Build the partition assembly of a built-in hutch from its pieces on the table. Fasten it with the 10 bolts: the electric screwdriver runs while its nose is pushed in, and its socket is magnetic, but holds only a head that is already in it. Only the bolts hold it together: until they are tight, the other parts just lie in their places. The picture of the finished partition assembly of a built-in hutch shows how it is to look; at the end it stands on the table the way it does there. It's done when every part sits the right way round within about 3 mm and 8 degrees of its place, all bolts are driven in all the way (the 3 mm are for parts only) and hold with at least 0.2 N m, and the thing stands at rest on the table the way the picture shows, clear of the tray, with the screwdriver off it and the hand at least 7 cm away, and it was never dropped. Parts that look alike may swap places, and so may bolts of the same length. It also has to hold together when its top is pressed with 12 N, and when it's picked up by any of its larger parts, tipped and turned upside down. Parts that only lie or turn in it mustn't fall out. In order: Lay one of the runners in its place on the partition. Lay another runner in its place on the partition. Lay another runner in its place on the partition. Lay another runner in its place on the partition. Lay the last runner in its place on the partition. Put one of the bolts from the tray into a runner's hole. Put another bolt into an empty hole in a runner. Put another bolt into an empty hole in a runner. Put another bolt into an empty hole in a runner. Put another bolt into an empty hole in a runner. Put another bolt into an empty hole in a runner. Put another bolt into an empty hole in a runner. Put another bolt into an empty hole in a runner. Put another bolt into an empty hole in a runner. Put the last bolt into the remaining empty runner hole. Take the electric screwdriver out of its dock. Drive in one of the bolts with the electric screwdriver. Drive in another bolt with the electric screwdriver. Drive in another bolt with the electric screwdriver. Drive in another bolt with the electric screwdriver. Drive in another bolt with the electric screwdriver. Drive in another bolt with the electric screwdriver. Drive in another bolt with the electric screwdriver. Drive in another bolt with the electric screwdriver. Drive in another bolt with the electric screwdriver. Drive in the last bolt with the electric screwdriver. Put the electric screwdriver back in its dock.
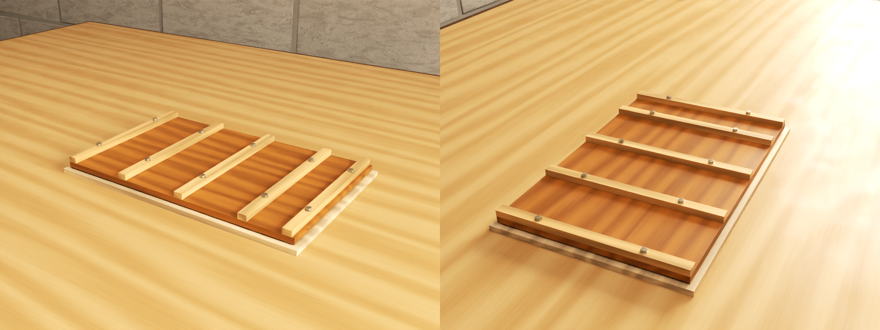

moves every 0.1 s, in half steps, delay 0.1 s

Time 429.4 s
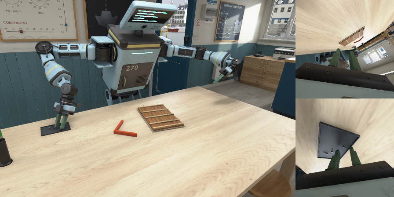C521 R376635472481587455591499459030e341540538 L623591572424557469487440421028e609549641

hold
hold
hold
hold
hold
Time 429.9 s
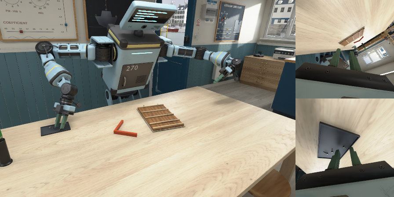C521 R376635472481587455591499459030e341540538 L623591572424557469487440421028e609549641

hold
hold
hold
hold
hold
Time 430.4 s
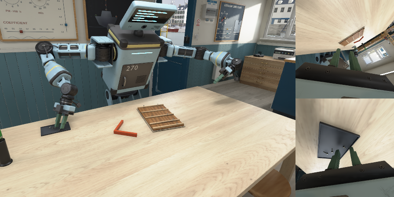C521 R376635472481587455591499459030e341540538 L623591572424557469487440421028e609549641

hold
hold
hold
hold
hold
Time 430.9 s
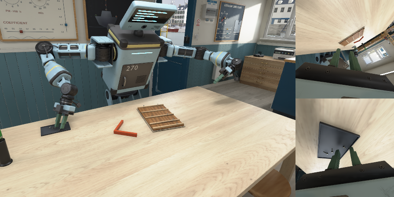C521 R376635472481587455591499459030e341540538 L623591572424557469487440421028e609549641

hold
hold
hold
hold
hold
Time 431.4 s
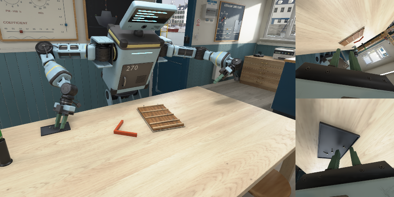C521 R376635472481587455591499459030e341540538 L623591572424557469487440421028e609549641

hold
hold
R500500500500496500487
R500500500500486500500
R500502500500480500490e497496514
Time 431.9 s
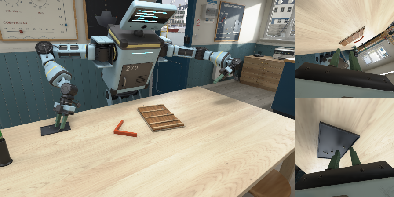C521 R376635472481587455592499460023e341540538 L623591572424557469487440421028e609549641

R500504500500480500500
R501506498500484500500
R501508498
R501508498
R500508500
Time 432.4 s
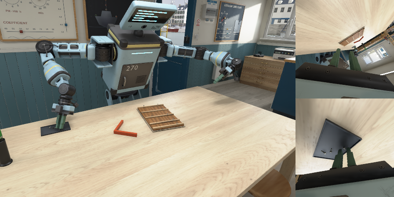C521 R376636472488587453597500474013e341539540 L623591573424557469487440421028e609549641

R500506500
R500504500
hold
hold
R500500500500500500487
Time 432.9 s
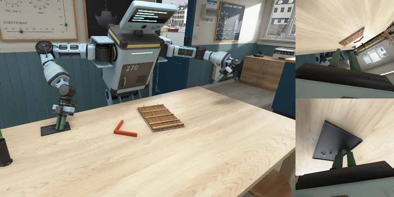C521 R376637472488587453597500474013e341540539 L623591572424557469487440421028e609549641

hold
hold
hold
hold
hold
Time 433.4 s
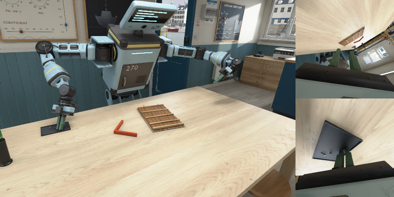C521 R376637472488587453597500474006e341540539 L623591572424557469487440421028e609549641

hold
hold
hold
hold
hold
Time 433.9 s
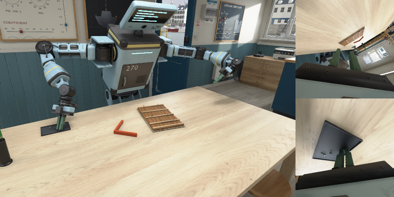C521 R376637472488587453597500474006e341540539 L623591572424557469487440421028e609549641

hold
hold
hold
hold
hold
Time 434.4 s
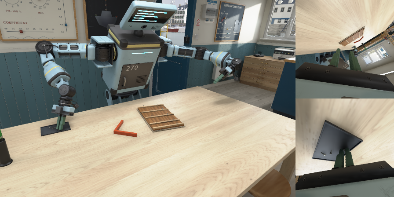C521 R376637472488587453597500474006e341540539 L623591572424557469487440421028e609549641

R500498500
R500494500
R502484501
R504470500
R517460498505498498500
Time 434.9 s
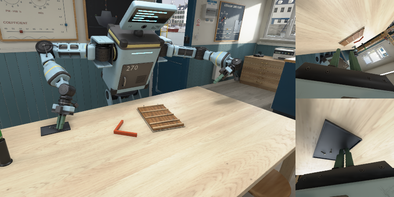C521 R377636472488587453597500474006e341539540 L623591572424557469487440421028e609549641

R540458497511494497500e502492492
R566464495518492496500 Le500504500
R586474492522490496500
R597488498525490495500
R603496503528490495500
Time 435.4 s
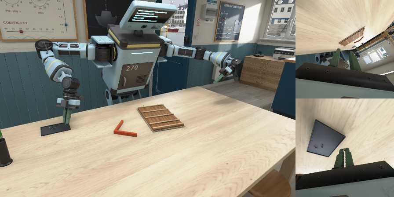C521 R387627471492592462598500478006e342538534 L623591573424557469487440421028e609549641

R603504508530488496500
R603504510530488496500
R602502514530488496500
R600502517529488497500
R600500522529488497500
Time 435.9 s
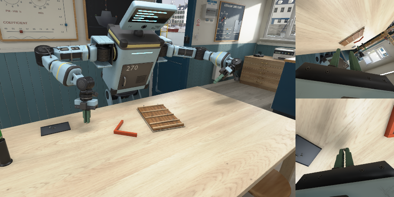C521 R418626473499599490600500490006e354543510 L623591572424557469487440421028e609549641

R598498528529488497500
R596496533528488499500
R591498538528488499500e577514437
R587500540530488500500
R587498540529488502500
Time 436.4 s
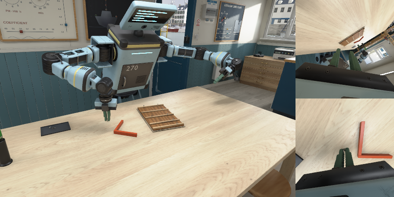C521 R445626482500599517600500502006e374549490 L624591572424557469487440421028e609549641

R585498544529488502500
R580500550529488502500
R576498557529488502500
R576496561528490504500
R577496564529490504500e591522483
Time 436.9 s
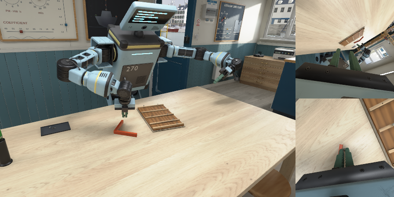C521 R468625495494590543599500513006e397555479 L623591572424557469487440421028e609550641

R577498569529488504500
R573498571527488505500
R569498574527488505500
R567498575527488505500e591532508
R563504577526490507500
